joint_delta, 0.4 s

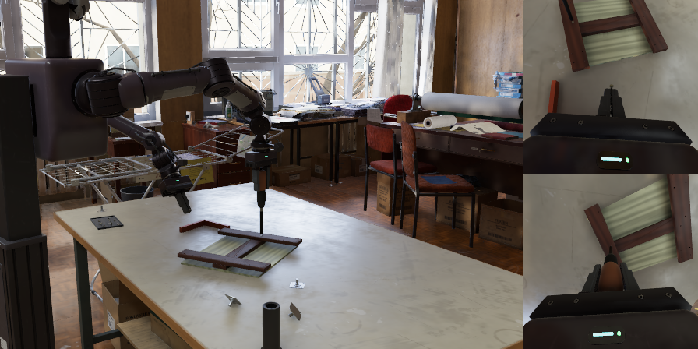R joints 100 20 -125 57 -67 24 37, 628 -222 206, 1 0 -100, -100 -3 -1, 35. L joints 74 35 -106 85 -34 14 -130, 495 19 104, 0 -62 -78, -100 0 0, 2. Torso joints 802. Base. Camera -688 -1566 651, 68 70 -21, 71 -70 0

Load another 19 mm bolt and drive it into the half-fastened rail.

R513510507516491501501465 L500500500501500499500498
